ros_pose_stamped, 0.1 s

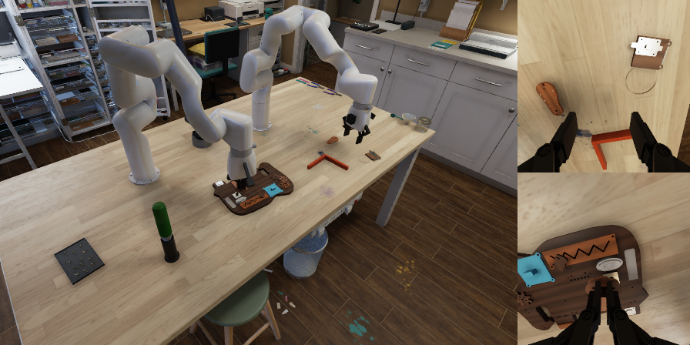R 438 -105 84, -1 0 -100, -35 -94 0, 7. L 522 493 96, -1 -1 -100, 98 -18 0, 70. Camera 1099 -630 826, -57 53 -63, 66 75 2
right_pose: {position: {x: 0.4384, y: -0.1055, z: 0.0838}, orientation: {x: -0.984, y: 0.178, z: 0.004, w: 0.000}}
right_gripper: {position: 0.0067}
left_pose: {position: {x: 0.5219, y: 0.4932, z: 0.0962}, orientation: {x: 0.768, y: 0.640, z: -0.005, w: 0.001}}
left_gripper: {position: 0.0702}

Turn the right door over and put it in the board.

right_pose: {position: {x: 0.4478, y: -0.0682, z: 0.0768}, orientation: {x: -0.997, y: 0.074, z: 0.005, w: 0.004}}
right_gripper: {position: 0.0000}
left_pose: {position: {x: 0.4940, y: 0.5410, z: 0.0982}, orientation: {x: 0.770, y: 0.638, z: -0.004, w: 0.000}}
